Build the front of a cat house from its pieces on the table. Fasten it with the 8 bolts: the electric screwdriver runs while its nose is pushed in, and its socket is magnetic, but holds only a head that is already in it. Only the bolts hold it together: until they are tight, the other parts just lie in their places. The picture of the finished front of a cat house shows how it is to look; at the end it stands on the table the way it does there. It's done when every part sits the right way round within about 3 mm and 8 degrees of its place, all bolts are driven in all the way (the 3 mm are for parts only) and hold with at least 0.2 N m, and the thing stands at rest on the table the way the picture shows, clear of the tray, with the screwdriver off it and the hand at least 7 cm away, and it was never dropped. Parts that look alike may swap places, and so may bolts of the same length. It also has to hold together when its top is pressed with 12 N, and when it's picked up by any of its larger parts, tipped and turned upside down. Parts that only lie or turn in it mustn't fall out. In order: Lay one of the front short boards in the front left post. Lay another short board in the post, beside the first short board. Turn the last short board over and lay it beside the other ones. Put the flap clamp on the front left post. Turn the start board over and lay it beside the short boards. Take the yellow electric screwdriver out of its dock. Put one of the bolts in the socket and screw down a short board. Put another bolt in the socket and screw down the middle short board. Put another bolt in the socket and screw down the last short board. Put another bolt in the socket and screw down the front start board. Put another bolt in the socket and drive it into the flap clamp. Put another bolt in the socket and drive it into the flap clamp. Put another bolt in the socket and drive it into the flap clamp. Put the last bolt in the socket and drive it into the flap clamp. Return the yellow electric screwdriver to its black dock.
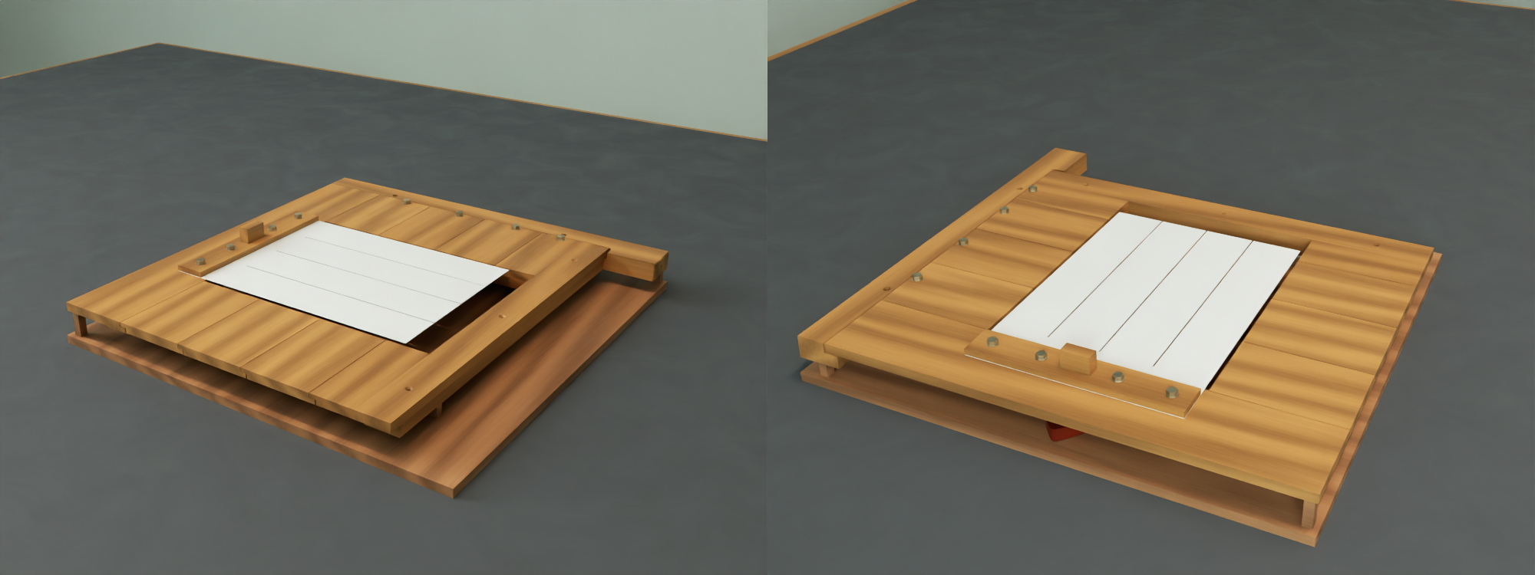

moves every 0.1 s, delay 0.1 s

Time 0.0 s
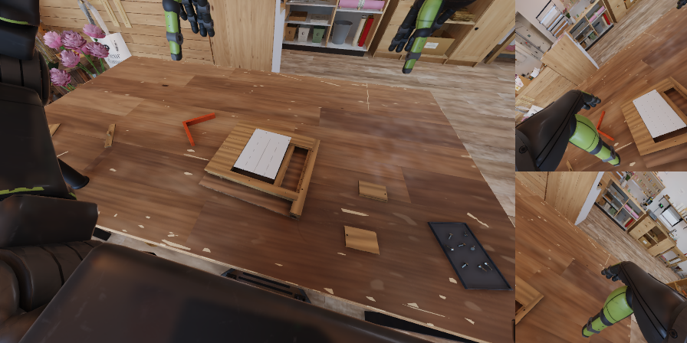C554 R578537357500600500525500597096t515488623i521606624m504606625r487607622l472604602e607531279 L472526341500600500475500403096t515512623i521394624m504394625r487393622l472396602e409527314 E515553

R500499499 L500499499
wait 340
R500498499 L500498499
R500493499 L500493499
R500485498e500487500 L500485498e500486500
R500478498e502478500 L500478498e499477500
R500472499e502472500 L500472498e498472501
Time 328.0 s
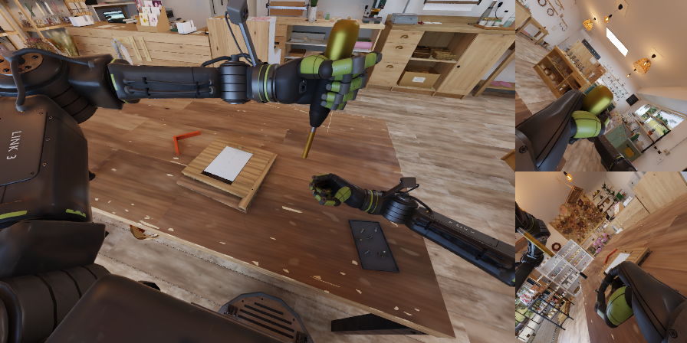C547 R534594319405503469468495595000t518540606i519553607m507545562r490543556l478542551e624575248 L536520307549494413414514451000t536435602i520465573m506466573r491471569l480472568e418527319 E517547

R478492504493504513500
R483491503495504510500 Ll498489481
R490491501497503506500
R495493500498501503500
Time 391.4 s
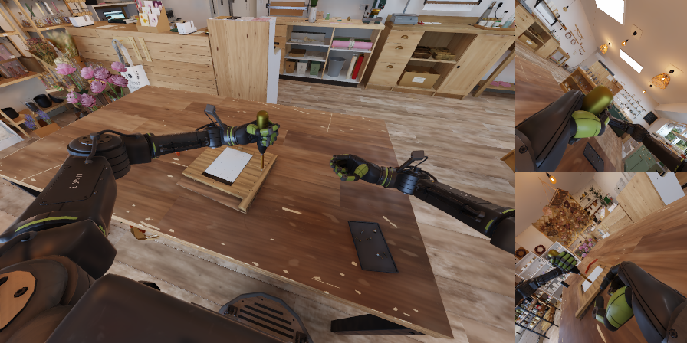C547 R559600345404512475475499597006t518532607i518562608m507544574r490540566l478539559e617567264 L514574353568492427429519432000t536434601i519465572m505467572r491471569l479472567e414564320 E517547

L499509503
L500504499
Li502493481
hold
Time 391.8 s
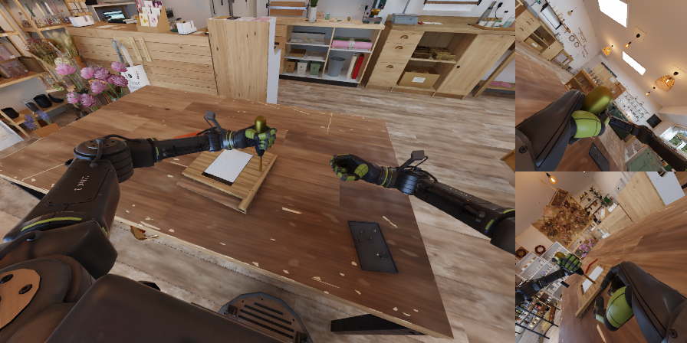C547 R559600345404512476475499597006t518532607i518562608m507544574r490540566l478539559e617567264 L513579355570492429431519430000t536434601i519465572m505467572r491471569l479472567e415566320 E517547

Lr499487480
hold
hold
L500498499
Lm500490481
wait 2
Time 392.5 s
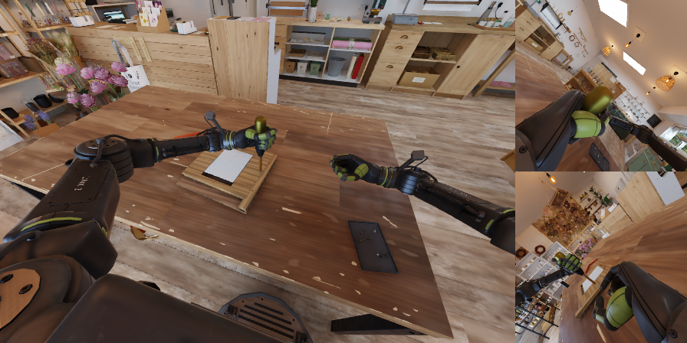C547 R559600345404512476475499597006t518532607i518562608m507544574r490540566l478539559e617567264 L513579355570492429431518430000t536434601i520465572m506467572r491471569l480472567e415566320 E517547

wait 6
L499500499
L499501498
L499501498
L500501499
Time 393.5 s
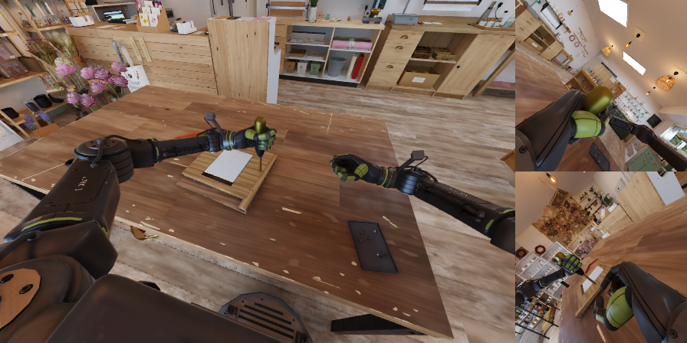C547 R559600345404512476475499597006t518532607i518562608m507544574r490540566l478539559e617567264 L513579355570492429431518430000t536434601i520465572m506467572r491471569l480472567e415567320 E517547

hold
L500500499
hold
hold
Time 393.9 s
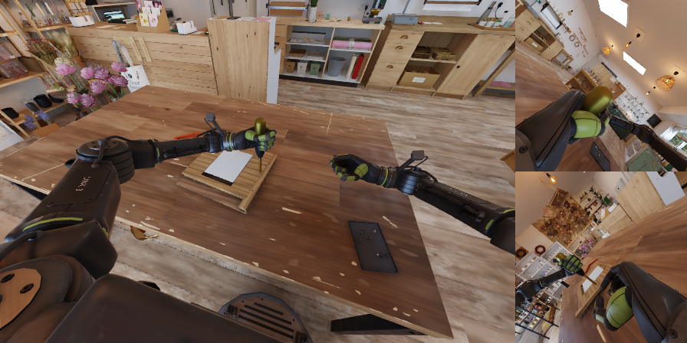C547 R559600345404512476475499597006t518532607i518562608m507544574r490540566l478539559e617567264 L513580355570492429431518430000t536434601i520465572m506467572r491471569l480472567e415567320 E517547

hold
hold
Le500506499
hold
L500500498
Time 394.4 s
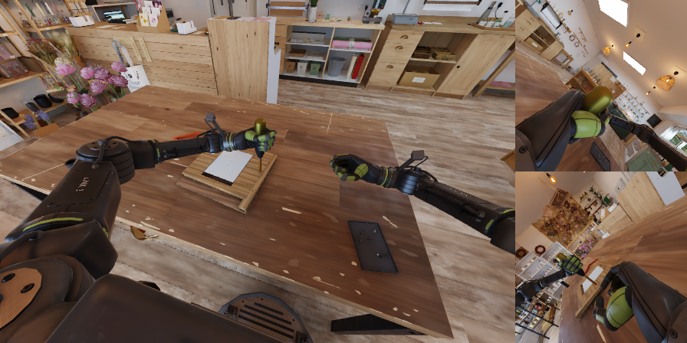C547 R559600345404512476475499597006t518532607i518562608m507544574r490540566l478539559e617567264 L513580355570492429431518430000t536434601i520465572m506467572r491471569l480472567e415568319 E517547

L500500498
L500502499
L500502499
L500502499
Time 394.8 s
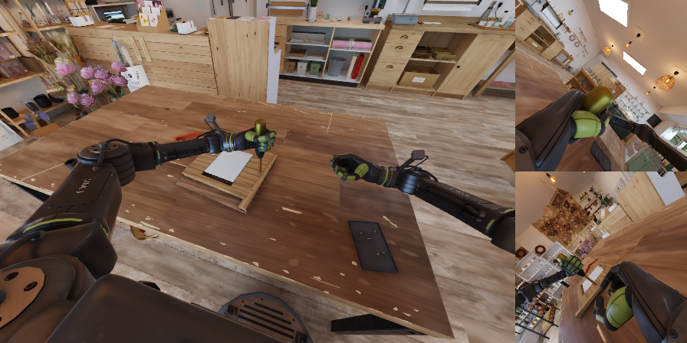C547 R559600345404512476475499597006t518532607i518562608m507544574r490540566l478539559e617567264 L513581355570492429431518430000t536434601i520465572m506467572r491471569l480472567e415569319 E517547

L500501499m500489482
L500503499
L500504499
hold
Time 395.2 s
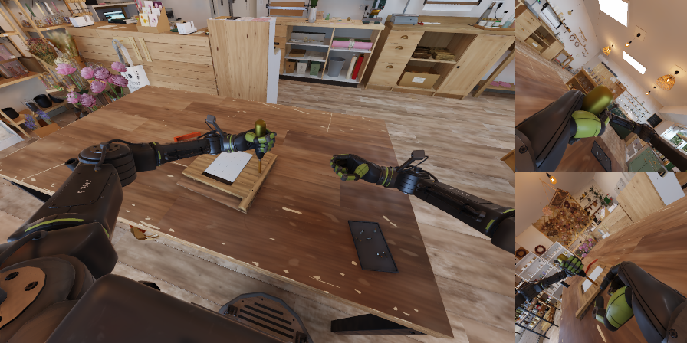C547 R559600345404512476475499597006t518532607i518562608m507544574r490540566l478539559e617567265 L513582355570492429431518430000t536434601i520465572m506467572r491471569l480472567e416570320 E517547

hold
Ll499488481
L499503500
hold
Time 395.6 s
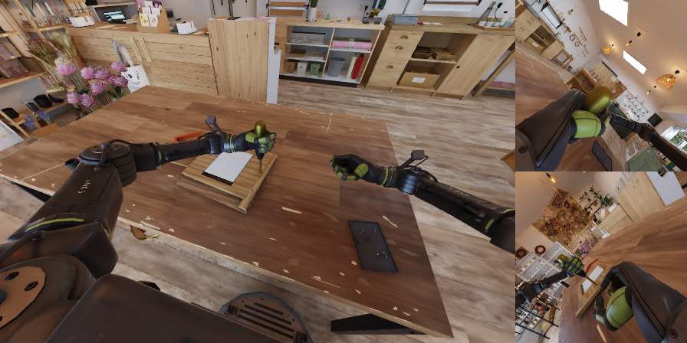C547 R559600345404512476475499597006t518532607i518562608m507544574r490540566l478539559e617567265 L513582355570493429431518430000t536434601i520465572m506467572r491471569l480472567e416570320 E517547

hold
hold
hold
Lr498487479
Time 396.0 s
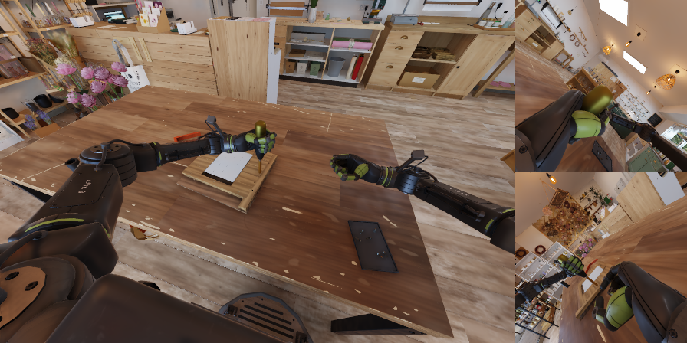C547 R559600345404512476475499597006t518532607i518562608m507544574r490540566l478539559e617567265 L513582355570493429430518430000t536434601i520465572m506467572r491471569l480472567e416570320 E517547

hold
L499503499
Lm499489482l498489481
hold
